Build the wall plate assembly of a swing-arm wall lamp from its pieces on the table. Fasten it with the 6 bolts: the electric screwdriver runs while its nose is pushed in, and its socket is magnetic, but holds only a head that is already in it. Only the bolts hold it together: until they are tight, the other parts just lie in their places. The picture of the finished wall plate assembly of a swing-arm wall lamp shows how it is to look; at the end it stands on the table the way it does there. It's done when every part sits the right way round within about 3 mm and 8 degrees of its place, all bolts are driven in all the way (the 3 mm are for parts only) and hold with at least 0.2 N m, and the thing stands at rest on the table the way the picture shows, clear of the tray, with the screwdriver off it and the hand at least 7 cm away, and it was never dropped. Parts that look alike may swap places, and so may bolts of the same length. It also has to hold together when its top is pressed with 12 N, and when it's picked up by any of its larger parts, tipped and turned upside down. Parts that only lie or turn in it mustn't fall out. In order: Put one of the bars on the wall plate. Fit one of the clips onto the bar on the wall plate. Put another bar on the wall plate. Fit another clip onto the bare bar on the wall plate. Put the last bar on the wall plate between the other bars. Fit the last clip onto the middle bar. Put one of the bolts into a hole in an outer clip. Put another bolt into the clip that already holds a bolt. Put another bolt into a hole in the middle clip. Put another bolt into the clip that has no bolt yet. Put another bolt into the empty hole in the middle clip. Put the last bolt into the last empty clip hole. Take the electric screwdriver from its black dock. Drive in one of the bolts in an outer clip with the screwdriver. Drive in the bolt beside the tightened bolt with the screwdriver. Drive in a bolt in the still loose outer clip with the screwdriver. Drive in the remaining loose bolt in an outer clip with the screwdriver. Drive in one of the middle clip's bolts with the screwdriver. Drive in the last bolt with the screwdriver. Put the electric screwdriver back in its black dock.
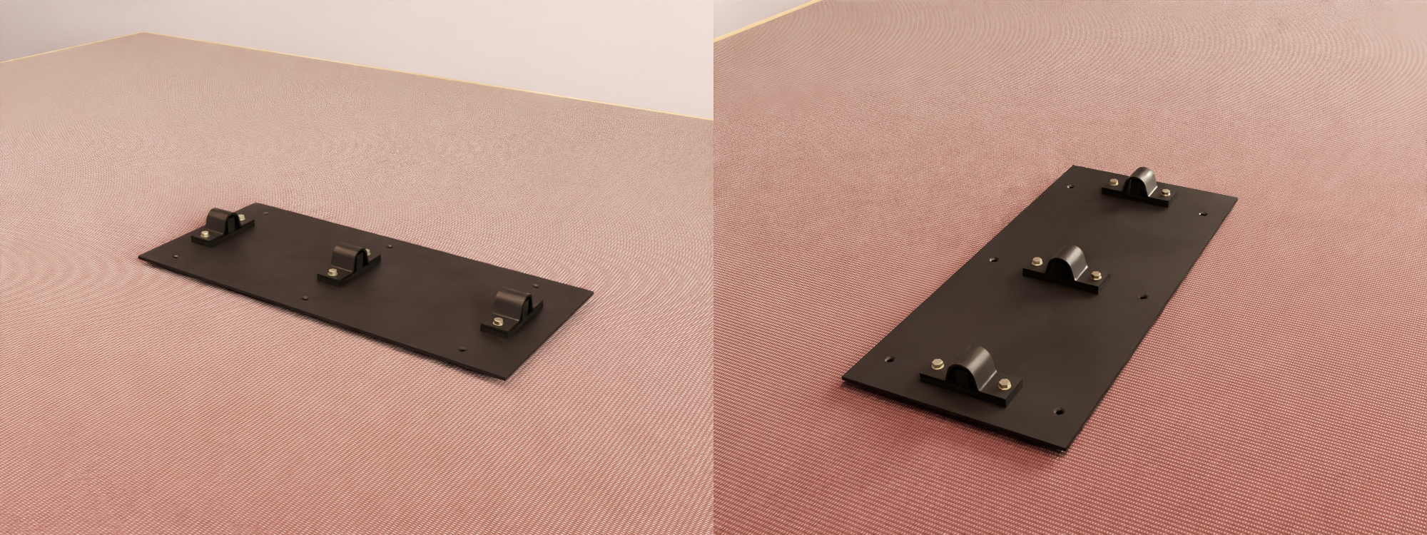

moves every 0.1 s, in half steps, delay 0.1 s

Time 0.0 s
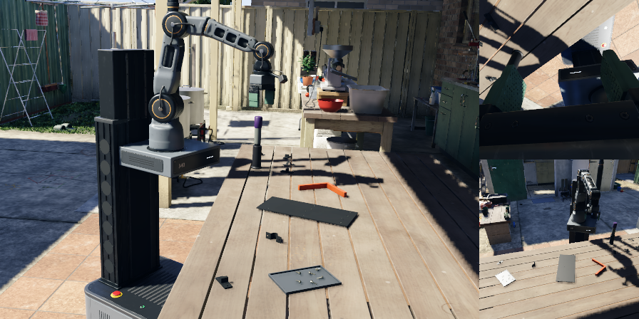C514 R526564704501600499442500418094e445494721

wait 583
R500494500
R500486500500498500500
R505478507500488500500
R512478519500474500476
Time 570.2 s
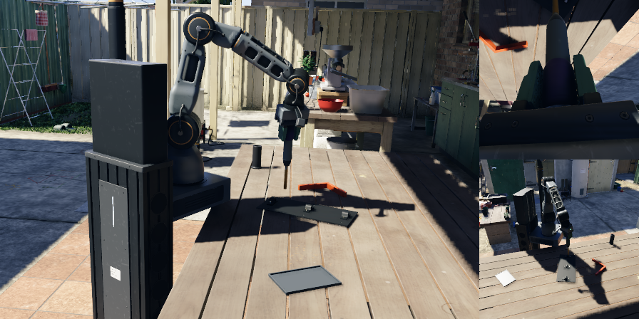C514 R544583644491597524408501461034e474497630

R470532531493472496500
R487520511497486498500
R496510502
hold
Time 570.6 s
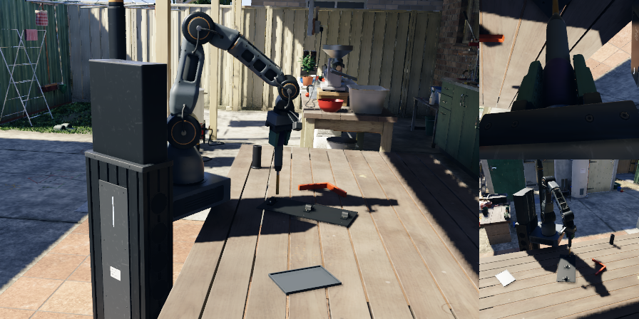C514 R538590650490598517417501444034e472497631

hold
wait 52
R495504504
R489510507
R489512507502500501500
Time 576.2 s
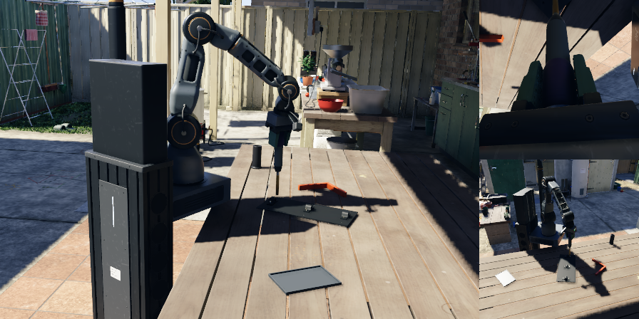C514 R538590651490598517417501444034e472497632

R493510505
R499506502
hold
hold
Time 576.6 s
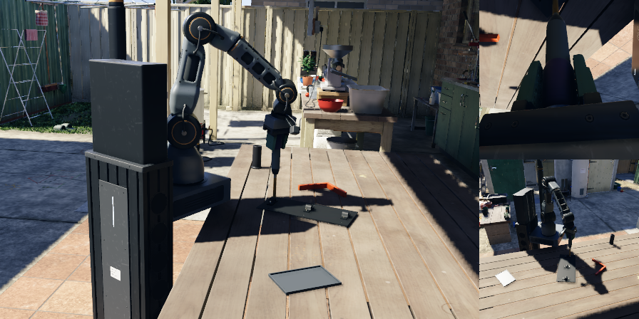C514 R536593652489598518417501444034e472497632

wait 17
R501500498
R501504498
R500504500
R498504499
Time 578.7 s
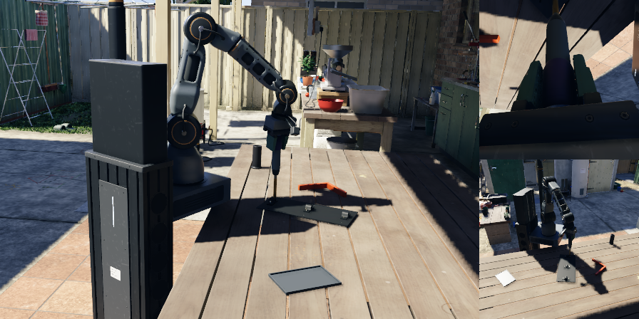C514 R536594652489598518417501444034e473497632

R500502500500498500500
hold
hold
R501502503
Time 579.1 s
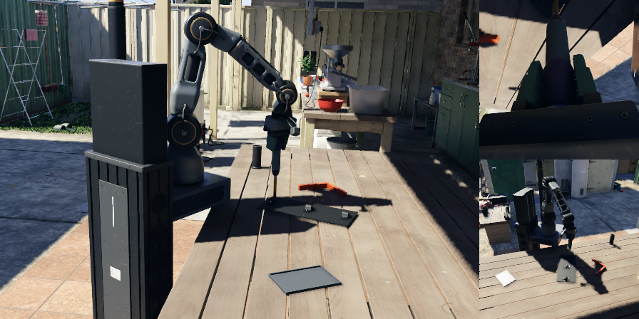C514 R536594652489598518417501444034e473497632

hold
hold
R502500501
hold
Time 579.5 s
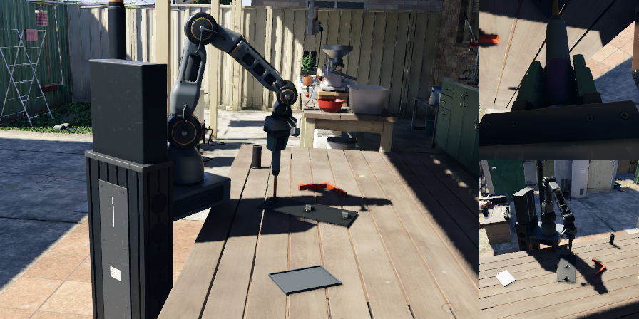C514 R537594652489598518417501444034e474497632

R502496501
R500496500
hold
hold
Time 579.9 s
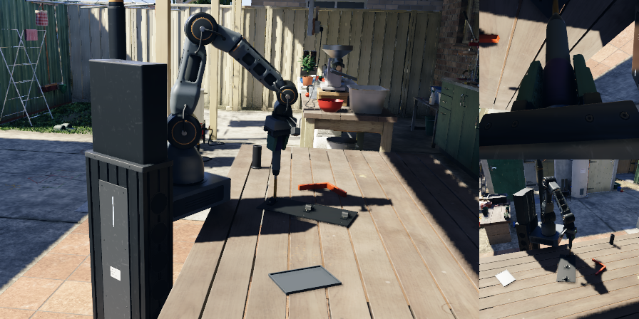C514 R537594652489598518417501444034e474497632

hold
hold
hold
hold
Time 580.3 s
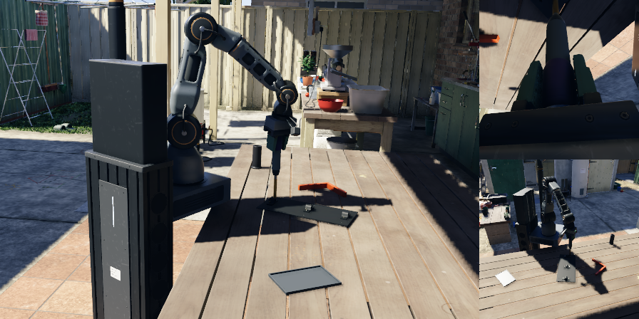C514 R537594652489598518417501444034e473497632

hold
hold
hold
hold
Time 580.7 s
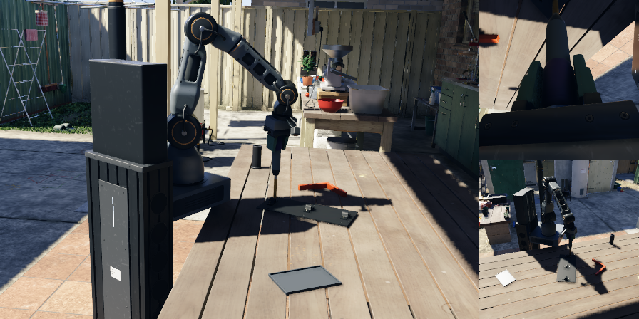C514 R537594652489598518417501444034e473497632

hold
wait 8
R500500500
R500502500
R500506500
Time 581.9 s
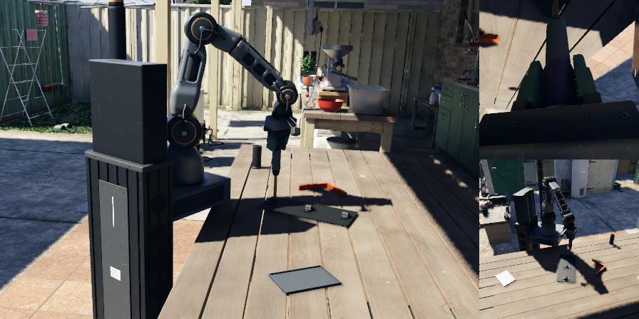C514 R537594652489598518417501444034e474497632

R500508500
R500508500
hold
R500506500
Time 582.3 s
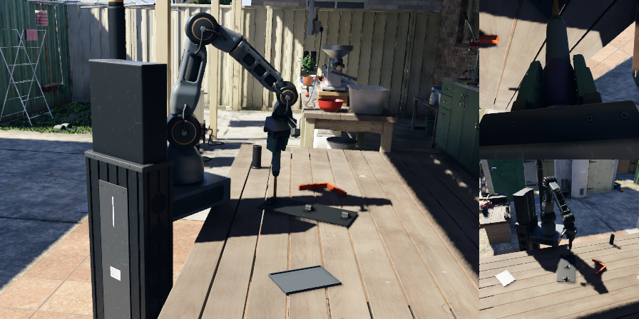C514 R537595652489598518417501444034e474497632

hold
R500506500
R500506500
R500508500
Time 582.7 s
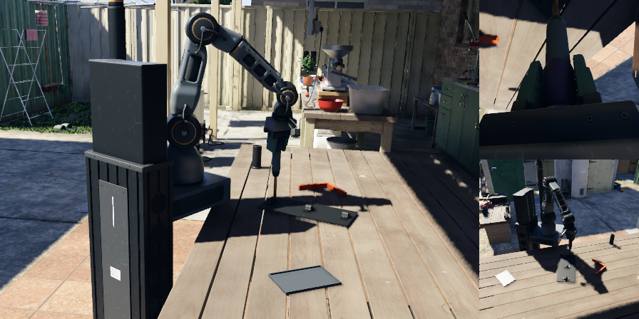C514 R537595652489598518417501444034e474497632

hold
hold
hold
hold
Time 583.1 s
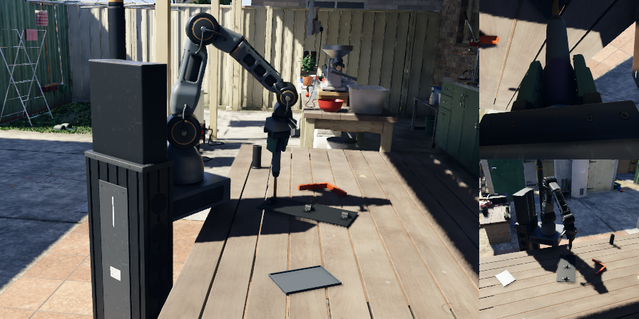C514 R537595652489598518417501444034e475497632

R500506500
R500508500
hold
hold
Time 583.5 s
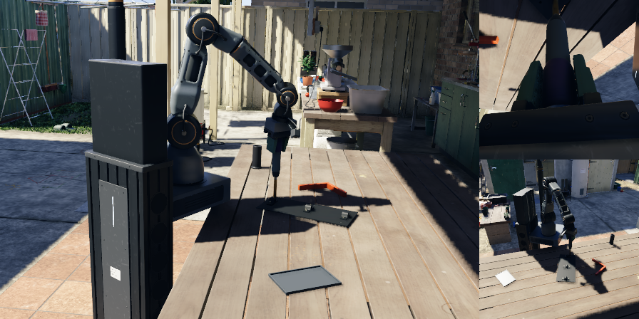C514 R537595652488598518417501444034e475497632

hold
hold
R500506500500502500500
R500508500
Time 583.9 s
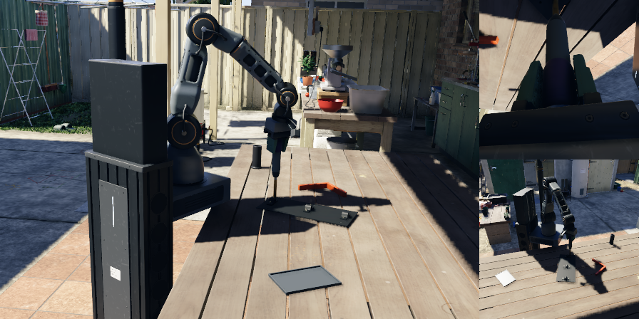C514 R537595652488598518417501444034e475497632

hold
hold
hold
hold
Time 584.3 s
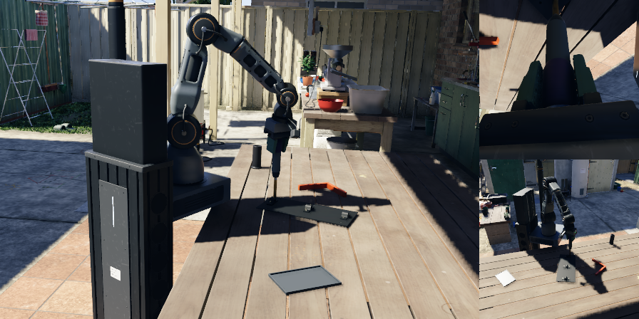C514 R537596652489598518417501444034e475497632

hold
R500508500
hold
hold
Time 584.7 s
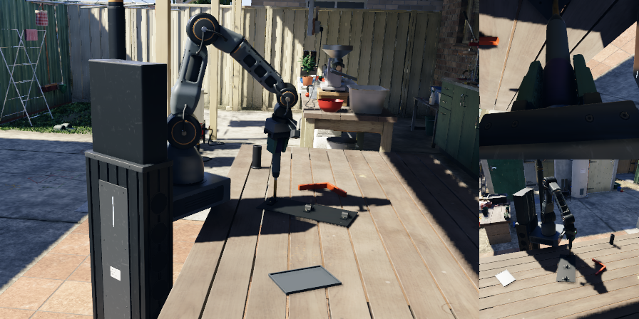C514 R537596652488598518417501444034e475498632

hold
hold
R498508499
hold
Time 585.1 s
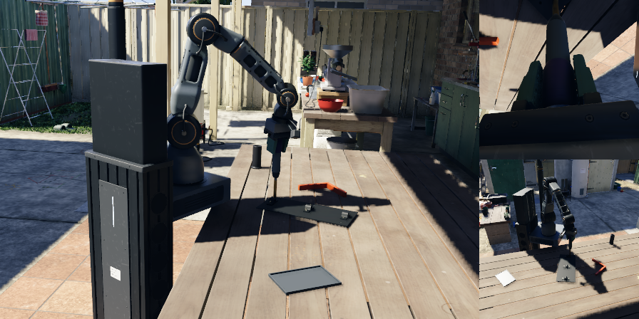C514 R537596652488598518417501444034e475498632

hold
hold
R499508502
hold
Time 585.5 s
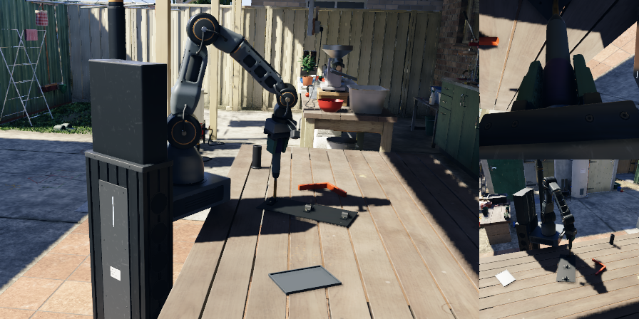C514 R537596652489598518417501444034e475498632

hold
hold
R500508500
hold
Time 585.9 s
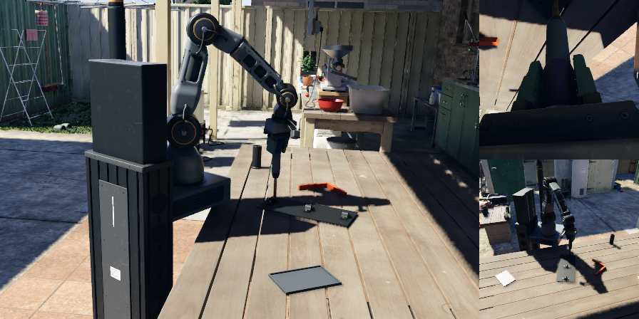C514 R537596652489598518417501444034e475498632

hold
hold
hold
R500508500
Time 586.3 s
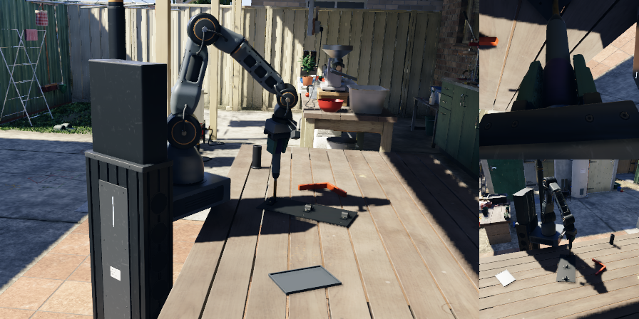C514 R537596652488598518417500444034e476498632

hold
R500508500
hold
hold
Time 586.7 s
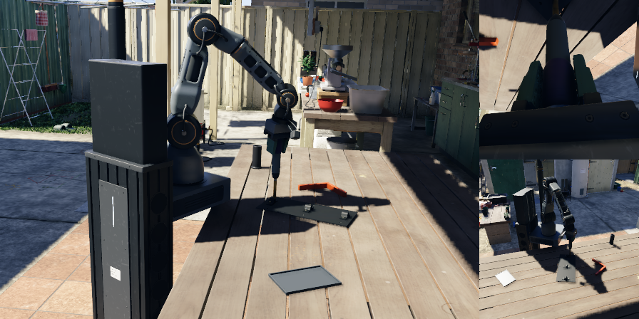C514 R537596652488598518417500444034e476498632

hold
hold
hold
hold
